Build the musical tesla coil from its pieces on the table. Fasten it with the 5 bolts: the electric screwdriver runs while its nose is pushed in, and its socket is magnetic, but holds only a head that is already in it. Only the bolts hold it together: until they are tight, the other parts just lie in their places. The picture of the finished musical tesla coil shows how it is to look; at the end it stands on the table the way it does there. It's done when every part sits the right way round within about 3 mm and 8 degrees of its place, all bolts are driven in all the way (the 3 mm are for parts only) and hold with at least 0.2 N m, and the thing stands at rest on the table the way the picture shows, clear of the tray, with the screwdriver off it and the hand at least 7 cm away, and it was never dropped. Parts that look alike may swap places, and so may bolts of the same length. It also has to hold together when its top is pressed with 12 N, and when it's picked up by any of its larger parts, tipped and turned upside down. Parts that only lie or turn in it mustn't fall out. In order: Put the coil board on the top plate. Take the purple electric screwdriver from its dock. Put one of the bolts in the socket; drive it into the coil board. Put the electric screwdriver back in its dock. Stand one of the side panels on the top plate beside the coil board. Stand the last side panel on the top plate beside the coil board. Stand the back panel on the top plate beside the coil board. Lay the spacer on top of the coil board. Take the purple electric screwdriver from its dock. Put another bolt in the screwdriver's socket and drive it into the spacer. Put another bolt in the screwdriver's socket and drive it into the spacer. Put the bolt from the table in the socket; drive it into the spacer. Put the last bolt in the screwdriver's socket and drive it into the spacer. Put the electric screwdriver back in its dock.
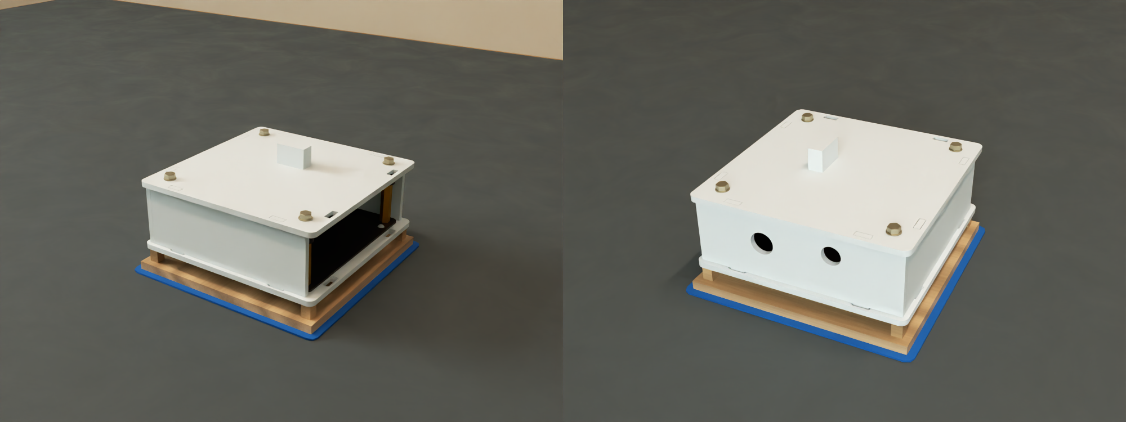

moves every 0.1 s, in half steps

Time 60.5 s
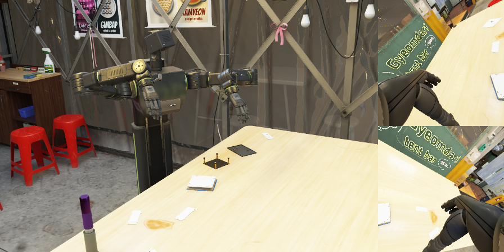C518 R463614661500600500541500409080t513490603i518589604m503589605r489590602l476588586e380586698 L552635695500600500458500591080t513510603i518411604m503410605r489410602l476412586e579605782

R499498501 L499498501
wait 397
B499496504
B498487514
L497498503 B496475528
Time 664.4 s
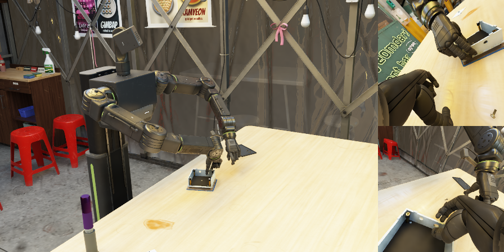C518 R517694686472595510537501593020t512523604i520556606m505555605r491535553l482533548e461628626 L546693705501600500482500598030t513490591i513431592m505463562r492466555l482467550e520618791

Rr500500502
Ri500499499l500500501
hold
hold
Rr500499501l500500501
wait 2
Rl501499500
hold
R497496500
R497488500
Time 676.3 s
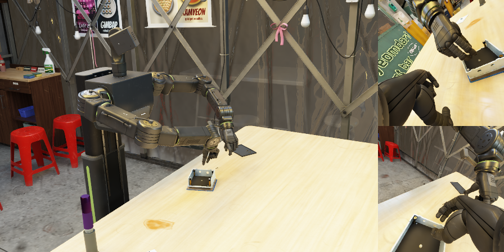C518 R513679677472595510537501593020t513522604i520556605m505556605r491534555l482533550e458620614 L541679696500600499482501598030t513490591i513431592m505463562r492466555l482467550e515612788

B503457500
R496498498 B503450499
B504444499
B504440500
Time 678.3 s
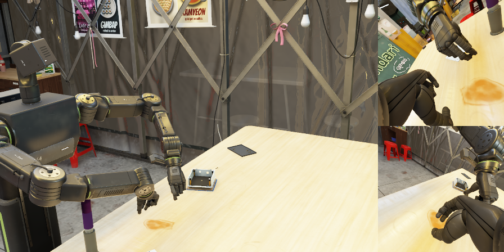C518 R452679576472595511538501593020t513522604i520556605m505556605r491534555l482533550e396620513 L480678595501600500482500598030t513490591i513431592m505463562r492466555l482467550e454612686

hold
hold
hold
hold
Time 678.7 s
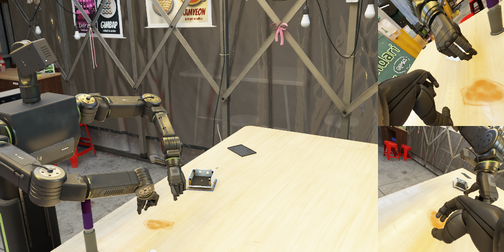C518 R452679577472595510538501593020t513522604i520556605m505556605r491534555l482533550e396620512 L481679596500600499482501598030t513490591i513431592m505463562r492466555l482467550e454612685

hold
hold
hold
hold
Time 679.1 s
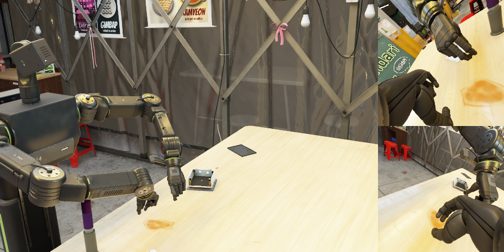C518 R452679576472595510538501593020t513522604i520556605m505556605r491534555l482533550e396620512 L480678595501600500482500598030t513490591i513431592m505463562r492466555l482467550e454612685

hold
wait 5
Li500499501m500500501
Lt501503506i501495507m499500509
Lt502509511i502488512m499493525
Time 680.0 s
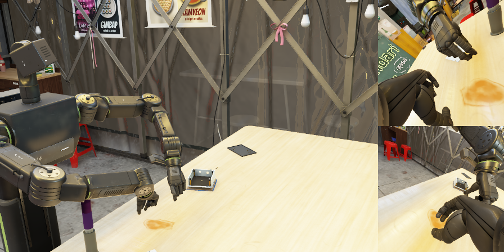C518 R452679576472595510538501593020t513522604i520556605m505556605r491534555l482533550e396620512 L481678595501600500482500598031t513491592i513429594m505464564r492466555l482467550e454612685

Lt501516512i505483511m499469539
Lt499517507m501450533
Lt501512502i505496502m501459518
Lt499505500i503498500m501475503
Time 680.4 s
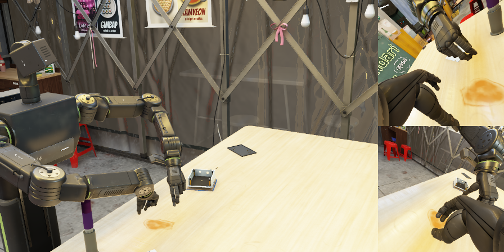C518 R452679576472595510538501593020t513522604i520556605m505556605r491534555l482533550e396620512 L481678595501600500482500598079t513509604i518412605m505422605r492466555l482467550e454612685

Lm500489500
hold
Lt499500500
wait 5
R494496500 L497498497500502500500t500497501i500504501m500503500
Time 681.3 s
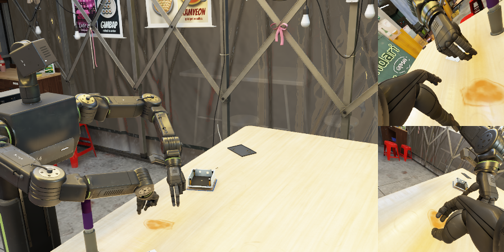C518 R452679576472595510538501593020t513522604i520556605m505556605r491534555l482533550e396620512 L481678595501600500482500598080t513510603i520412605m505411606r492466555l482467550e454612685

R486492505 L493500490500506500500t500491501i500510500m500509499
R473484512 L488500476500512500500t500488501i500511500m500511500
R450470522 L482504457500524500500t500488500m500512500
R430458530 L477506440500534500500t500490499i500508499m500512500
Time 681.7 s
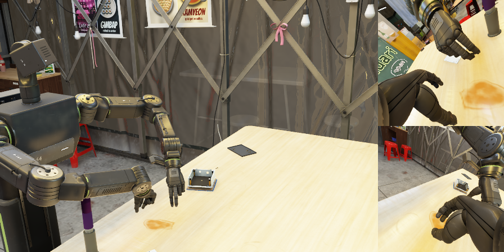C518 R449677578472596510538501593020t513522604i520556605m505556605r491534555l482533550e395618510 L479679592500600500488500599063t513499605i520424605m505422605r492466555l482467550e455614683

R414448537 L470506424500542500500t500489500i500511500m500512500
R407440541 L466506417500546500500t500486500i500512500m500512500
R402434542 L463508414499548499500t500487500i500512500m500512500
R401430541 L460510414499548499500t500498500i500501500m500501500
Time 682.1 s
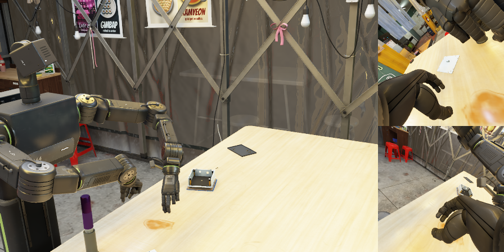C518 R436668584473596510538501592020t513522604i520556605m505556605r491534555l482533550e392611504 L475680580500600500512500599035t513484604i520437605m505437605r492466555l482467550e460619672

R398428538 L460510417499548499500t500497500i500502500m500501500r500500498l500500499
R398424535e492402483 L460508417500548500500t500497500i500501500m500501500l500500498
R399420526e493348498 L462508415500548500500r500500497
R402414518e485318511 L463508414500548500500i500502499m500503499l500500498
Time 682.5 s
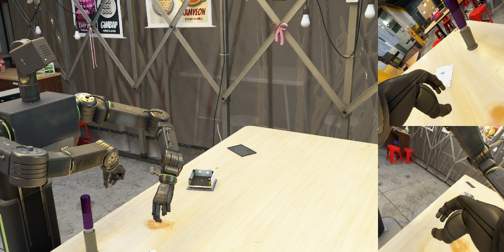C518 R421656590473596510538501593020t513522604i520556605m505556605r491534555l482533550e391596501 L469682567500600500538500593029t513481604i520439605m505439605r492466553l482467548e464623658

R406414508e470326515 L463510414499548499500t500497499i500503499m500503499
R415408497e452352507 L465506413499548499500l500499499
R426408482e435384492 L465506413500548497500i500502500
R442408467e424414478 L462508412501548499500r500499499
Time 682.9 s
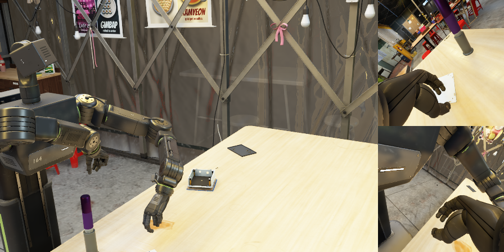C518 R407642591473596510538501593020t512522604i520556605m505556605r491534555l482533550e384570502 L464684553500600500561500579023t513478604i520442604m505441604r492466552l482466547e465628641

R468416448e421442465 L460508414501548499500
R495430436e425466461 L462508415500548500500t500499500
R521450426e439486464 L465510418499546499500m500501500
R536468428 L467510427499542499500
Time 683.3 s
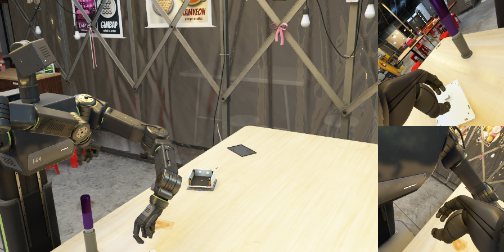C518 R404631582473596510538501592020t512522604i520556605m505556605r491534555l482533550e372562497 L458686540500600500580500560022t513477604i519443605m505442604r492465551l482466547e463630622

R540482440 L475506441499534499500
R533490459 L482502460499524499500i500501500
L489498477
R509498492
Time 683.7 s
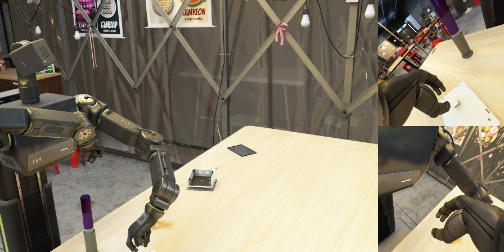C518 R410629573472595511538501593020t512522604i520556605m505556605r491534555l482533550e369564494 L455687532500600500588500547021t513477604i519443605m505442604r492465551l482466547e459630611

hold
Lm500501500
Lt500499500
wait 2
Lt500503501i500499501m500499501r500502503l500502503
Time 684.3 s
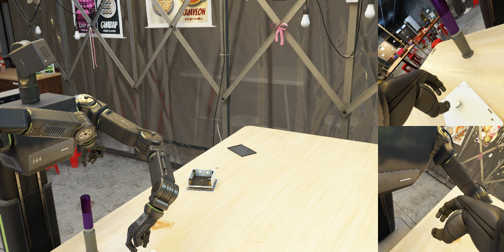C518 R410629573472596510538501593020t512522604i520556605m505556605r491534555l482533550e369564494 L454686531500600500588500547020t513476604i519444605m505443604r492465551l482466547e459629610

hold
Ll500501502
Lr500500502l500500501
Ll500499501
L499504501
L498510504
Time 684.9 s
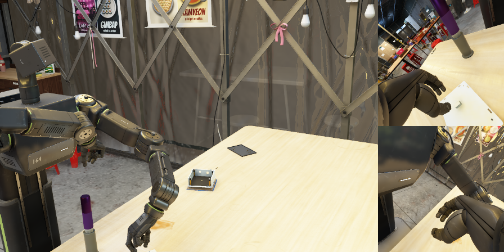C518 R410629573472596510538501593020t512522604i520556605m505556605r491534555l482533550e369564494 L455687531500600500588500547024t513479605i519443606m505442605r492467555l482467550e459630610

L498524504
L501540504500498500500
L501552504
L503556503e482516481
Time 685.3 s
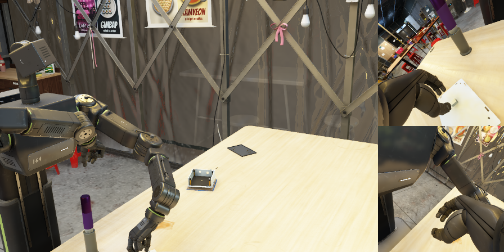C518 R410629573472596510538501593020t512522604i520556605m505556605r491534555l482533550e369564494 L455692532500600500588500547024t513479605i519443606m505442605r492467555l482467550e457632609

L500552503
L500544503
L499532501
L499522501
